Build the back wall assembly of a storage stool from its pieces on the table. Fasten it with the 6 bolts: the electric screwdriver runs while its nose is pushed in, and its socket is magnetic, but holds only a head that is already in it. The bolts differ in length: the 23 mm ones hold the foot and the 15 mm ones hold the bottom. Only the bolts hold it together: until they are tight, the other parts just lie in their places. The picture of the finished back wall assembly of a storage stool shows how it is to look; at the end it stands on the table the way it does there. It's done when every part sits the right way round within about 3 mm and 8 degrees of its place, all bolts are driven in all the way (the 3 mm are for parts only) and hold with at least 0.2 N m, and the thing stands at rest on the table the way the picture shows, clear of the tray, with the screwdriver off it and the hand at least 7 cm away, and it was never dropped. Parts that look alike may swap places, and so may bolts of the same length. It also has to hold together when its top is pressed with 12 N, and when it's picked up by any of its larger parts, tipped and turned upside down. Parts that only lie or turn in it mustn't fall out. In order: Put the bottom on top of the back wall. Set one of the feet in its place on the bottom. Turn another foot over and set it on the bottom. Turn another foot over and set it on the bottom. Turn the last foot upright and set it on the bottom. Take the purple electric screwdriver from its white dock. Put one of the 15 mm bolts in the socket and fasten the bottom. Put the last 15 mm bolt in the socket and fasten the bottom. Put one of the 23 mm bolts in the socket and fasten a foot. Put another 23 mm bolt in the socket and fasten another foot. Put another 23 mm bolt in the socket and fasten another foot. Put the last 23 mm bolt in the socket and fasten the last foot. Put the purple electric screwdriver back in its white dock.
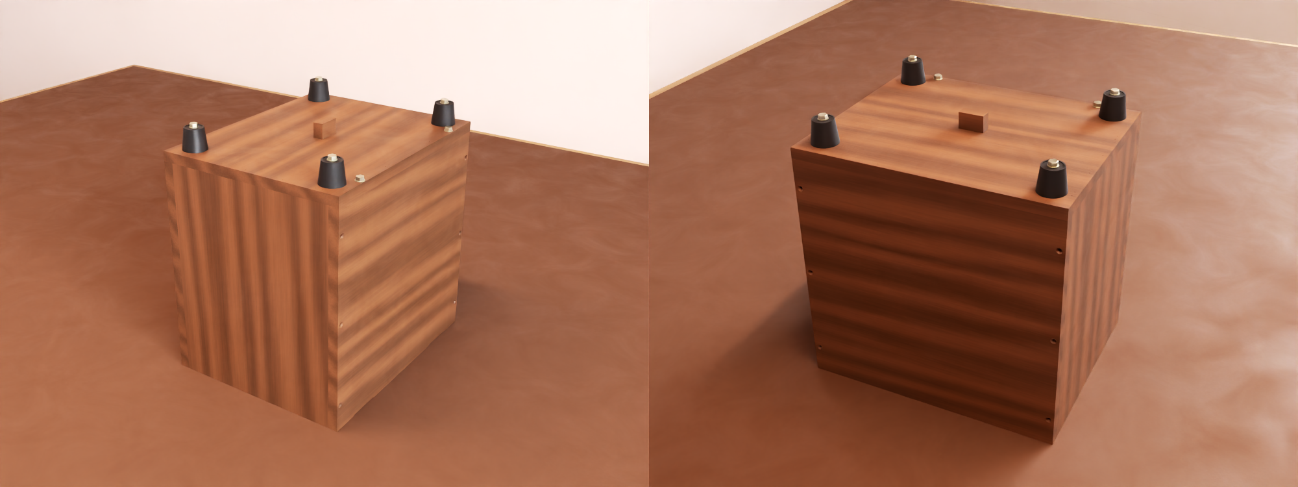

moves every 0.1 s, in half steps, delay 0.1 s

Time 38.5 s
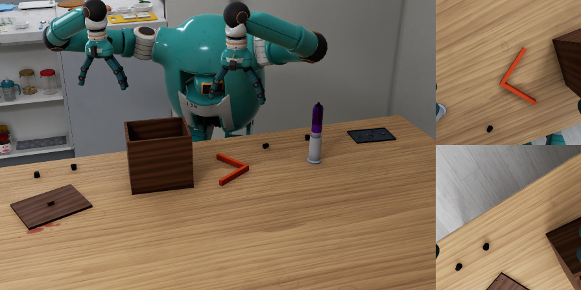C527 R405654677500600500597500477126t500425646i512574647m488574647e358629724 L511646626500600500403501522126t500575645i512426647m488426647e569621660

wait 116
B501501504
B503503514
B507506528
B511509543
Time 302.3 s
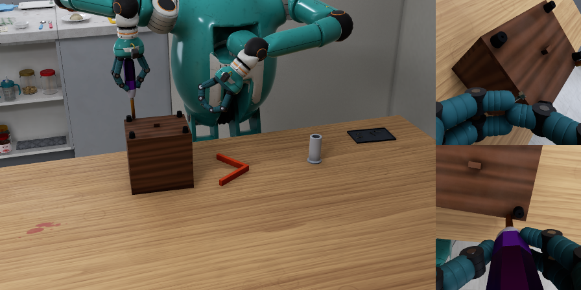C527 R433644647499600500409499458020t500482645i512518646m488520646e379587699 L487661639433572482430447548000t500506628i512497630m488497629e592611685

R498510500
hold
R500510500
hold
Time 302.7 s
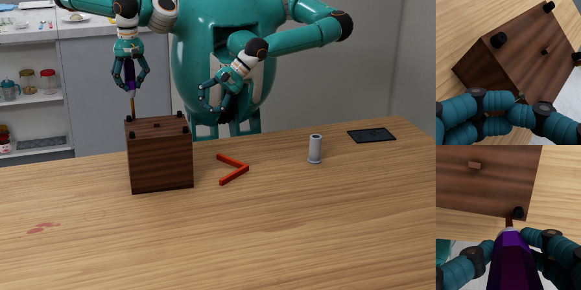C527 R433644647499600500409499458020t500482645i512518646m488520646e379587699 L487661639433571481430447548000t500506628i512497630m488497629e592611685

R498510500
hold
L498500500
hold
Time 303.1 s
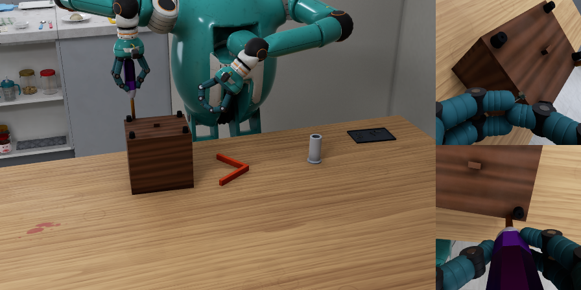C527 R433644647499600500409499458020t500482645i512518646m488520646e379588699 L487661639433571481430447548000t500506628i512497630m488497629e592611685

R498510500
hold
R500510500
hold
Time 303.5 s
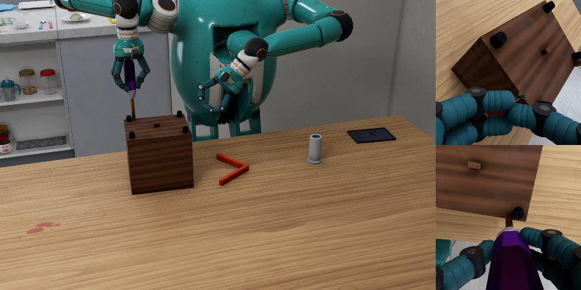C527 R433644647499600500409499458020t500482645i512518646m488520646e379588699 L487661640433571481430447548000t500506628i512497630m488497629e592611685

hold
hold
hold
hold
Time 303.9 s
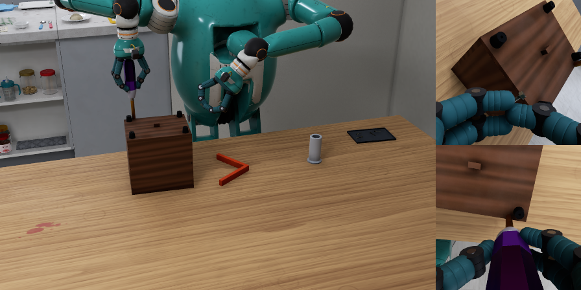C527 R433644647499600500409499458020t500482645i512518646m488520646e379588698 L487661640433571481430447548000t500506628i512497630m488497629e592611685

hold
hold
hold
hold
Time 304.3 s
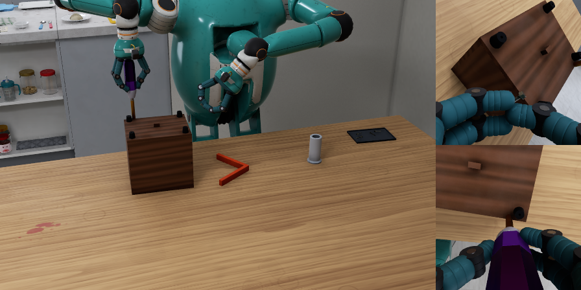C527 R433645647499600500409499458020t500482645i512518646m488520646e379588698 L487661640433571481430447548000t500506628i512497630m488497629e592611685

hold
hold
hold
hold
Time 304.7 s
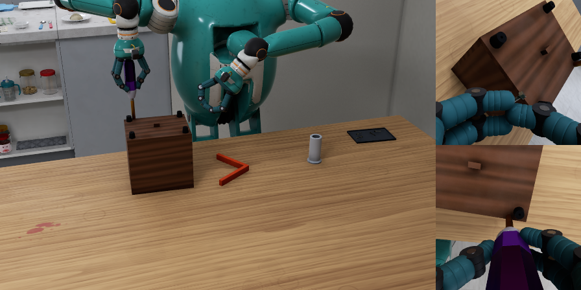C527 R433645647499600500409499458020t500482645i512518646m488520646e379588698 L487661640433571481430447548000t500506628i512497630m488497629e592611685

hold
hold
hold
hold
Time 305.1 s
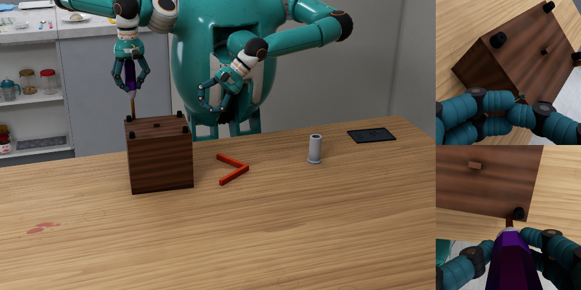C527 R433645647499600500409499458020t500481645i512518646m488520646e379588698 L487661640433571481430447548000t500506628i512497630m488497629e592611685

hold
hold
Rt500526487
hold
hold
hold
hold
hold
hold
hold
hold
hold
hold
hold
Rm500477491
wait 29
R498504500
R498498502
R498492502
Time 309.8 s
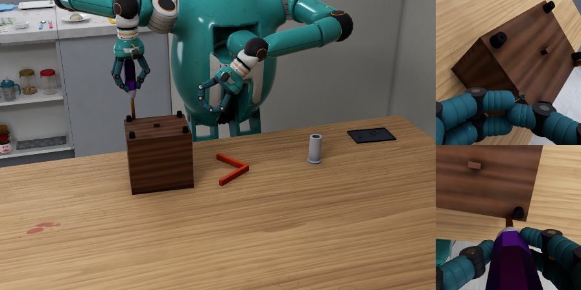C527 R433644647499600500409499458021t500481645i512518646m488520646e379588698 L487661639433571481430447548000t500506628i512497630m488497629e592611685

R500486500
R500476500
R500466500
R500466500
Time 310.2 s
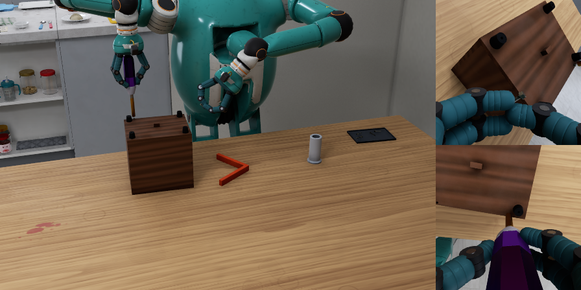C527 R432639647499600500409499458021t500481645i512518646m488520646e379587699 L487661639433572481430447548000t500506628i512497630m488497629e592611685

R505466497503500494500
R509466493506502487500
R518468484508506475500
R530470474509510465500
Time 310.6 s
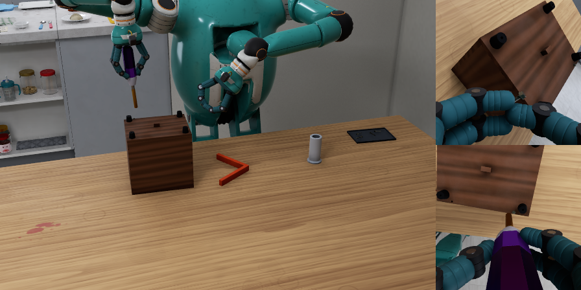C527 R434633646506600503409507459021t500481645i512518646m488520646e380587698 L487661639433572481430447548000t500506628i512497630m488497629e592611685

R543476464514510458500
R553482453517510452500
R559488450517512452500e514524459
R559492452519512452500
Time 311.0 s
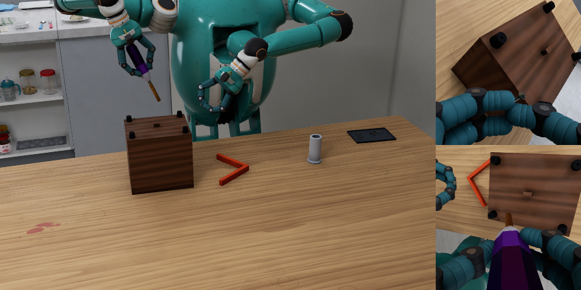C527 R447628637543589512416545471021t500482645i512519646m488520646e382591691 L487661639433572481430447548000t500506628i512497630m488497629e592611685

R550494460516510458500
R536498473513508465500
R522498485507506477500
R511500491504502486500
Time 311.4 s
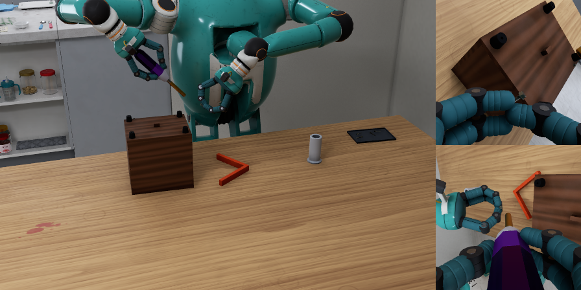C527 R455627630565574517428567481021t500482645i512519646m488520646e384596686 L487661639433572481430447548000t500506628i512497630m488497629e593611684

R505498497503500494500
hold
hold
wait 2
R500500500
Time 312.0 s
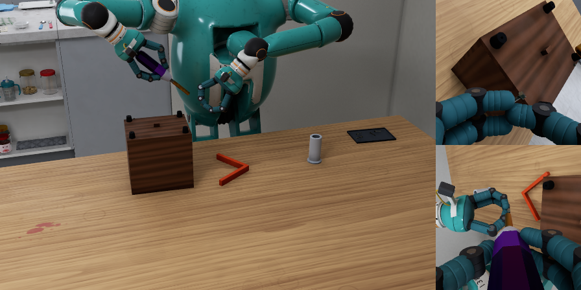C527 R456627630568571518431570482021t500482645i512519646m488520646e384597685 L487661639433572481430447548000t500506628i512497630m488497629e592611684

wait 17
Rm500476490
hold
hold
hold
hold
hold
hold
hold
hold
hold
hold
hold
hold
hold
hold
hold
R504502503502504502500
R511510506508508503500
R519518509513514506500
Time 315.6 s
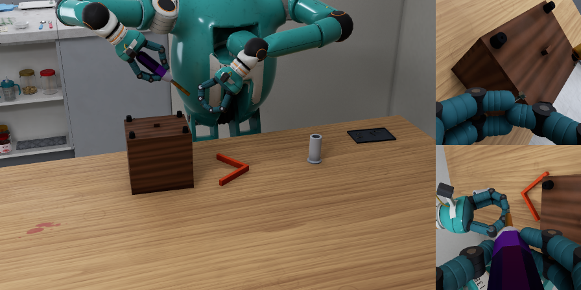C527 R457628630567572518430570484021t500482645i512519646m488520646e384597685 L487661639433572481430447548000t500506628i512497630m488497629e592611684

R529528512519518507500
R531528512517518506500
R523522507511512506500
R514512504506506503500
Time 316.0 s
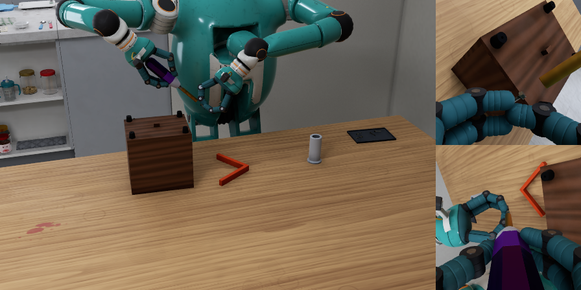C527 R463634632566573519426567502021t500482645i512519646m488520646e384598684 L487661639433572482430447548000t500506628i512497630m488497629e592611684

hold
L500498500
hold
hold
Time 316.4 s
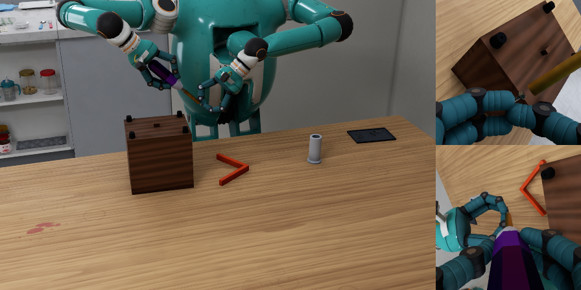C527 R464635632566573519426567504021t500482645i512519646m488520646e385599683 L487661639433572482430447548000t500506628i512497630m488497629e592611684

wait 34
Rt500526488
hold
hold
hold
R502500500
R504500501
R504502501
R504502501
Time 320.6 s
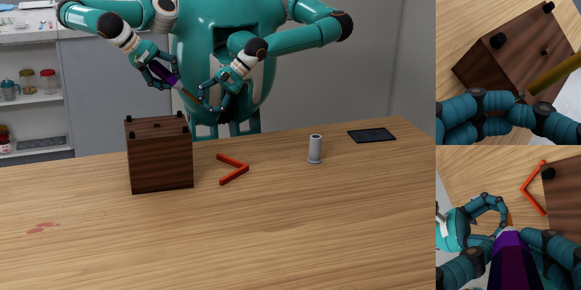C527 R465635632566573519426567504021t500482645i512519646m488520646e385599683 L487661639433572481430447548000t500506628i512497630m488497629e592611684

R502504500
R502502502
R502500502
R502500500
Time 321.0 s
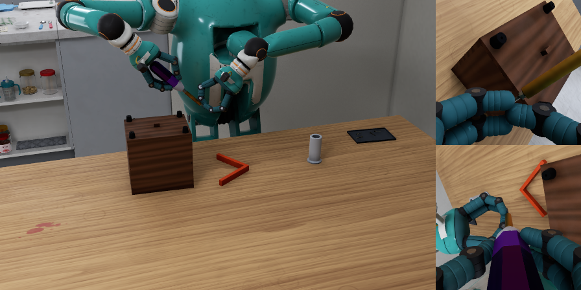C527 R465636633566573519426567504021t500482645i512519646m488520646e385599683 L487661639433572481430447548000t500506628i512497630m488497629e592611684

R500500500494492499500
R500500500486484496500
R500498500480480495500
R500498502482482496500
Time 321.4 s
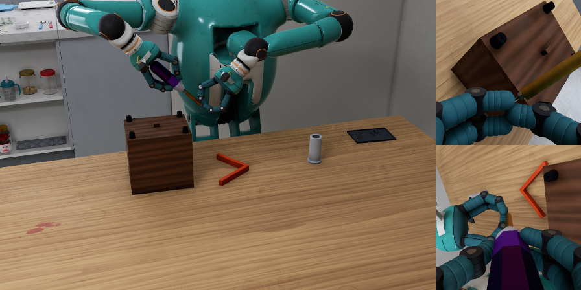C527 R465636633566573519427568493021t500482645i512519646m488520646e385600683 L487661639433572482430447548000t500506628i512497630m488497629e592611684

R500498502498498500500
R500500500516516504500
R502500500525526506500
R502500500527530506500
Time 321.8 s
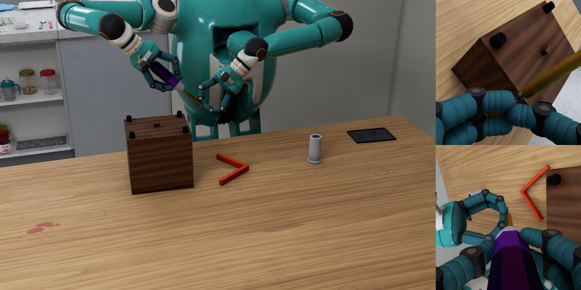C527 R465636633566573519427568494021t500482645i512519646m488520646e385600683 L487661639433572481430447548000t500506628i512497630m488497629e592611684

R500500498527528508500
R500500498523524507500
R500500500518518504500
R500498500510510503500
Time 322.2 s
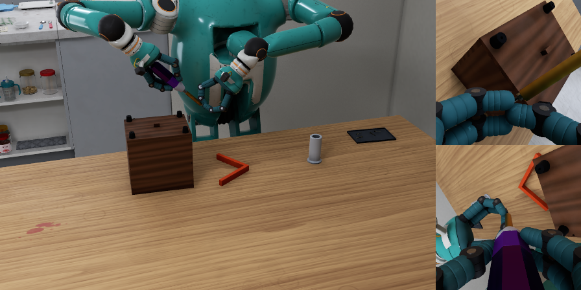C527 R466636632566572520425563522021t500482645i512519646m488520646e385599683 L487661639433572481430447548000t500506628i512496630m488497629e593611684

R498498500500502500500e500492502
R498496500496496499500
hold
hold
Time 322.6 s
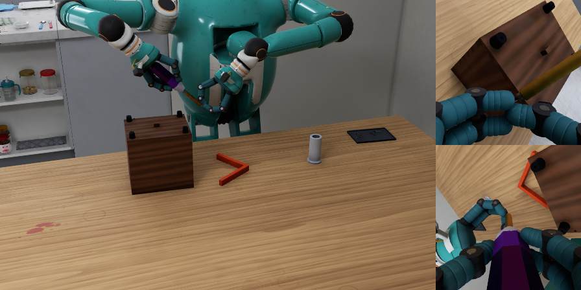C527 R465636632566572520425561526021t500482645i512519646m488520646e385598683 L487661639433571482430446548000t500506628i512496630m488497629e593612684

hold
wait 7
R498496500
R496494499
R494492499
